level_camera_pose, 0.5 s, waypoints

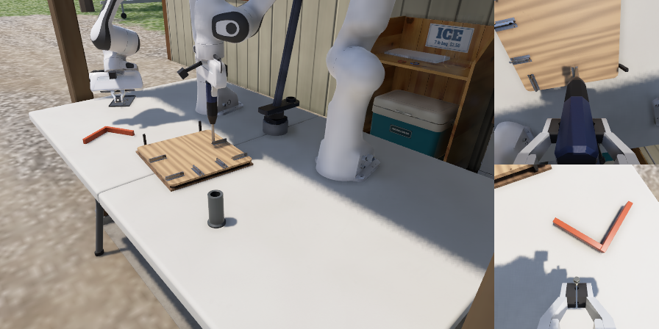R -513 478 1411, 12 82 -56, -98 0 -21, 2. L -117 370 1183, -1 100 0, -40 -1 92, 33. Camera 587, 0 48 88, 100 0 0
R372620603512582444402500479002 L471593546499600500460499592033

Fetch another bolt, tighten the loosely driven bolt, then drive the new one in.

R372620603512582444402500479000 L471594546499600500460499592000
